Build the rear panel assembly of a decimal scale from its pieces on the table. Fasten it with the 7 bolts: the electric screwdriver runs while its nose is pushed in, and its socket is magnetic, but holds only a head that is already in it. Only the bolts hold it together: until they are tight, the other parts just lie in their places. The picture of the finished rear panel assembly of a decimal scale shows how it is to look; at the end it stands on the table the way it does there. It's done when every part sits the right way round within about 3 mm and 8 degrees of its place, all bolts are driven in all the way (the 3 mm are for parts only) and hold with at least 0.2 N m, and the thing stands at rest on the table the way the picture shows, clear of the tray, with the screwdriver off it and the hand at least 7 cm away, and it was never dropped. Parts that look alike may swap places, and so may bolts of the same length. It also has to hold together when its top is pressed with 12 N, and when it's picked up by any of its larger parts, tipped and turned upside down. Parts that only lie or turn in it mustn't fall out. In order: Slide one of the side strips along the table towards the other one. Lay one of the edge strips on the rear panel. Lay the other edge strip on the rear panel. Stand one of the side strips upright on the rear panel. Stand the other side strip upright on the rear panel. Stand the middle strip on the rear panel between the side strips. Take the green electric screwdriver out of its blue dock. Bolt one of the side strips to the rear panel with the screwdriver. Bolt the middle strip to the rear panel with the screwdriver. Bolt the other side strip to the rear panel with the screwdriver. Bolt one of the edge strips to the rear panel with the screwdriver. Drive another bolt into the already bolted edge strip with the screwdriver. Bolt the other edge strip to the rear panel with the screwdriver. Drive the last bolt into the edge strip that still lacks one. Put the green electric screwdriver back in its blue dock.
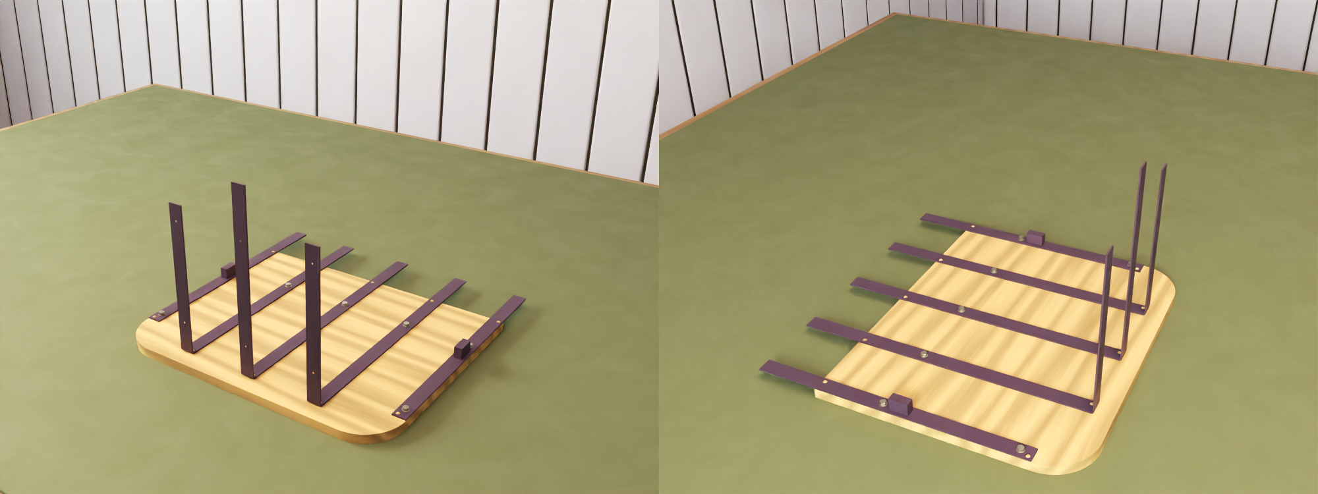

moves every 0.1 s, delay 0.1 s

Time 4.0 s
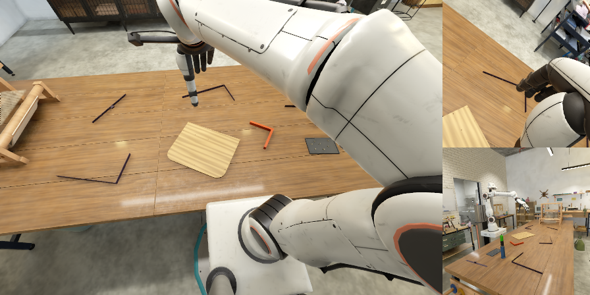C558 R477594374500600500488500599136t521485675i530648677m506649678r482650673l460647646e543528255

R501499500
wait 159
R501498499
R501491499e500491500
R501482500e500482500
R501477500e500476500
R501478500e500477500
R501482500e500481500
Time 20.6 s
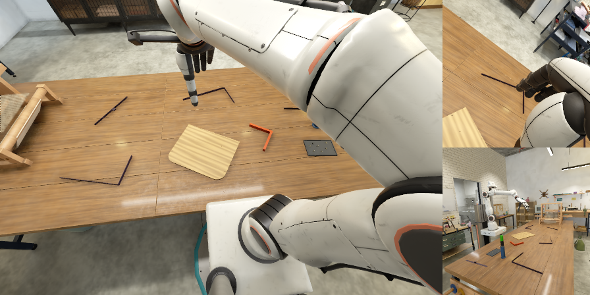C557 R479591377500600501488500599136t521485675i530648677m506649678r482650673l460647646e546524259

R501489500
hold
hold
hold
hold
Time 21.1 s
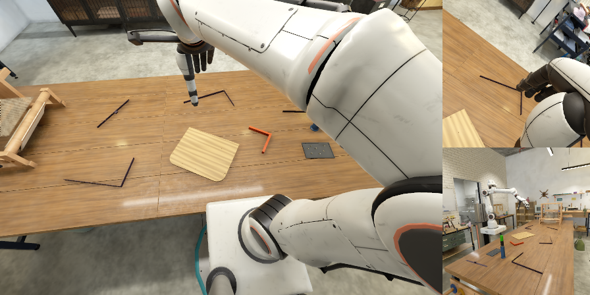C558 R476594373500600501487500599136t521485675i530648677m506649678r482650673l460647646e544529255

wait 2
Ri499500500m500495500
Ri496500500m500466495r500478502l501493503
Ri494500500m501428470r501439488l503462509
Ri493500499m502428443r503413448l509419487
Rm503457441r503437426l509419447
Rm502485466r502475440l505455435
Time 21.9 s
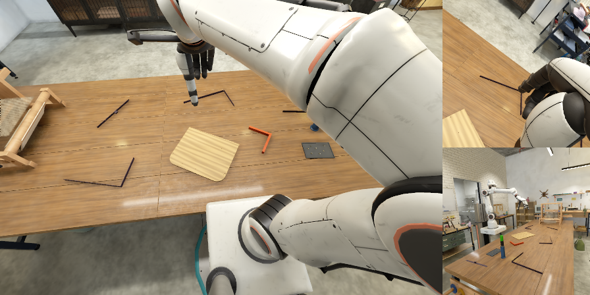C558 R476594373500600500487500599102t521484675i523646677m507569632r484566638l467578645e544529255

Rm501496489r501498473l501492456
Rm500498492
Rr500500498l501502495
Rm500500496l501501498
hold
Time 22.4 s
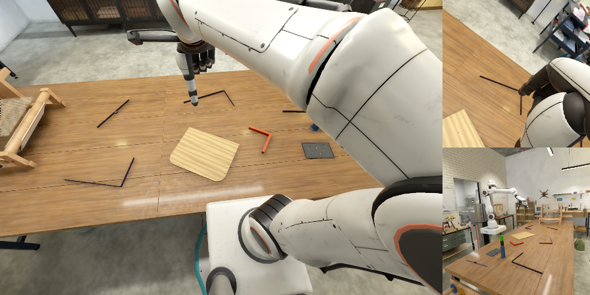C558 R476594373500600501487500599097t521484675i522643678m509562606r486557594l470555585e544529255

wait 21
R501500500t500501500i499500500
R501505505t500507501i500495500
R502512512500499499500t500512501i500490500
R502522524500498499500t500515501i500489500
R502530535501497499500t500513500i500489499
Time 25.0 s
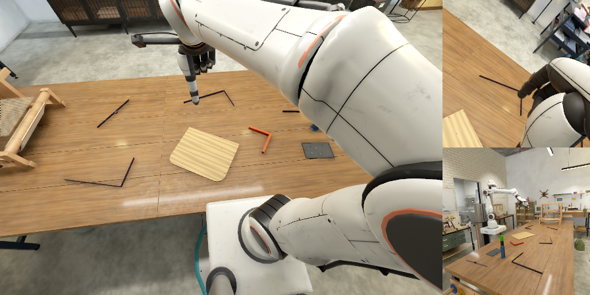C558 R477599378501600500485500599079t522497677i521633678m509562606r486557594l470555585e541528259

R503534540501497498500t500513500i500489500
R504535540502497498500t499513500i500489500
R503535538502497499500t500513500i500487499
R503535538502497499500t500511500i500488495
R503535540503497498500t500509496i500488486
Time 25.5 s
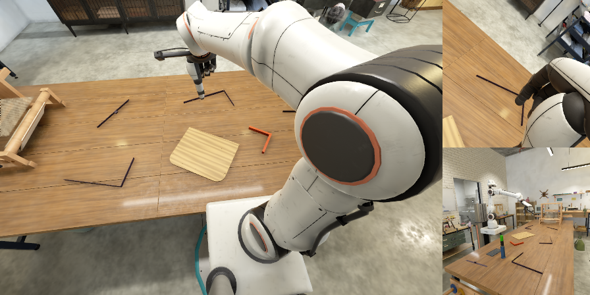C558 R478619399505600500479501598049t521517677i521612676m509562606r486557594l470555585e530529278

R504534539503497498500t500509489i502488480
R504534539503497498500t501509482i502490485
R503533538503497499500t501505487i502490493
R503534540502497499500t501504490i501491499
R503534540502497498500t501508495i500495500
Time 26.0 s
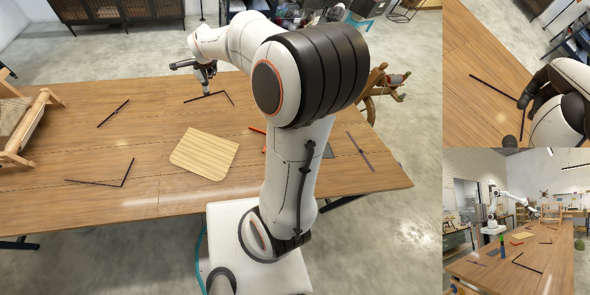C558 R479638421509600502473501596027t523530658i524594656m509562606r486557594l470555585e523535299

R503534540503497498500t502511496i501495500
R502532538503497499500t501510499i500495500
R503532538503497499500i501495500
R504532539503497498500t500502500
R503533539503497498500t500501500
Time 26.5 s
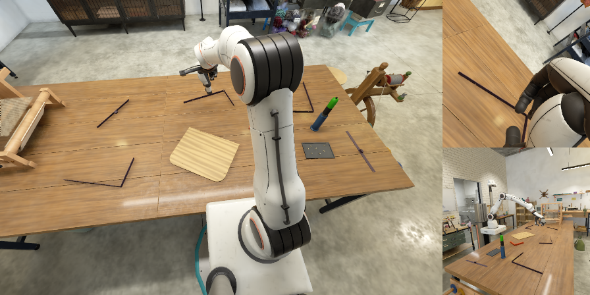C558 R480656442513599504467501595012t524542655i525588657m509562605r486557594l470555585e517548321

R503535541503497498500t500502500
R502535540503497499500t500499500
R502534540503497499500t500503498i500497498m500500499r500501498l500500498
R503533539503497498500t501506497i501494497m500499495r500500496l501500496
R503534538503497498500i501494497r500500496l501501496
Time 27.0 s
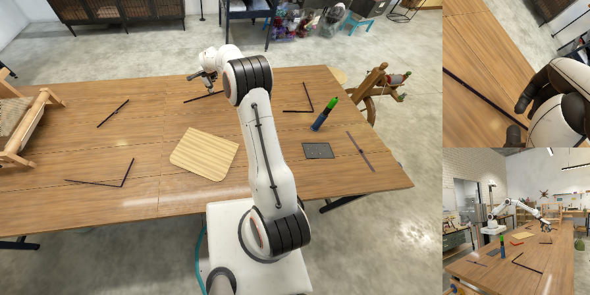C558 R481676464517598506462501593007t524545653i526585655m509561603r486557592l470556583e514570339

R503535533503497499500t500500501i499503501m500500502r500500502l500500501
R502533527503497499500m500500503r500500503
R501525516m500501503
R500519507i500501501m500501501l501500501
R501510502
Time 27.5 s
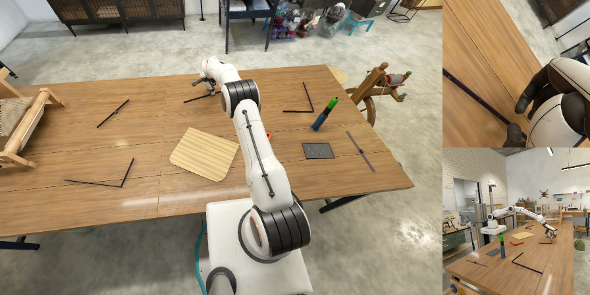C558 R482692475519598508459501591008t524546654i525588656m509562605r486557593l469555584e513591348

hold
hold
hold
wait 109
R500500499
R501503500
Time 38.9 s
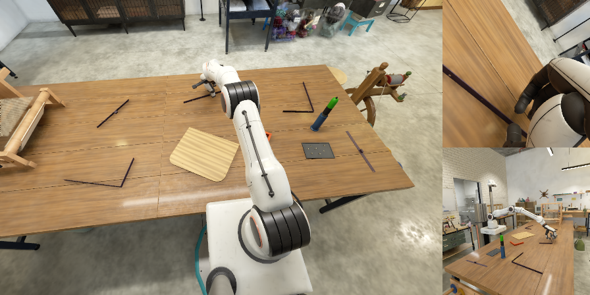C558 R482693476519598509459500591008t524545654i525588657m509562605r486557594l470555585e513591349

R501506500t500506500i500495500
R500509500t500503499i500498499
R500509499t500505499i500496498m500500497r500501497l500500497
R500507499t501506498i501494497m500500495r500500496l501500496
Rr500500496l501501496
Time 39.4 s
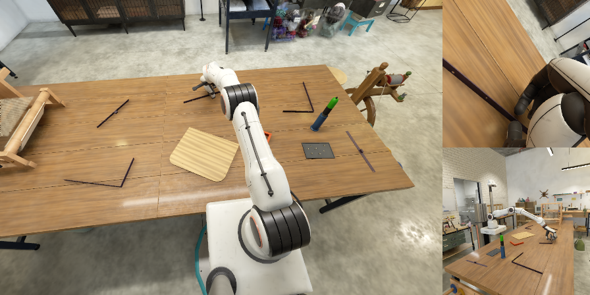C558 R482697476519598509459500591001t524550654i525584655m509562603r486557592l470556583e513594350

R500501499m500500495r500500496l501501496
Ri500498500m500500496r500500496l501501496
Rt500502500i500498500m500500496r500501496
Rm500500496r500501496l500501497
Rt500504500i500497500m500500496r500501496l500501497
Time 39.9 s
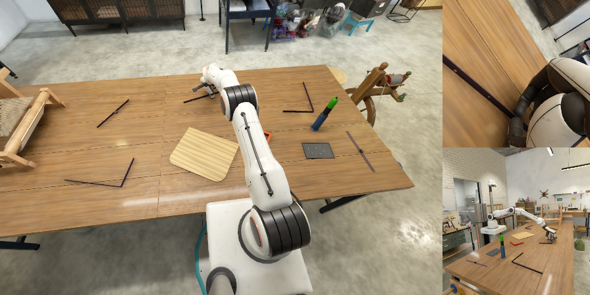C558 R481698476519598509459500591000t525555653i526578654m509562596r486557585l470557577e513595350

Rt500504499m500500496r500501496l500501497
Ri500497500m500501496l500501497
Rt500504499i500497499r499502498l500501498
Rm500502498l500501499
Ri500496499r499502499
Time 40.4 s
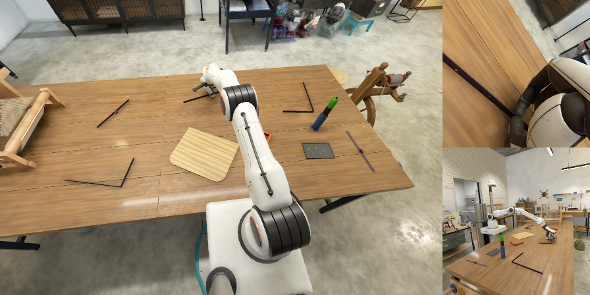C558 R481698476519598509459500591000t525558653i527576655m509564589r486559580l469559572e513595350

Rr500502499
Ri501496499
Rt501505498
R501499499
Rt500505498
R501498499i500496498
R500498498500501500500
R497497496500502500500i501495498
R492498493501504500500
R487498491501507500500
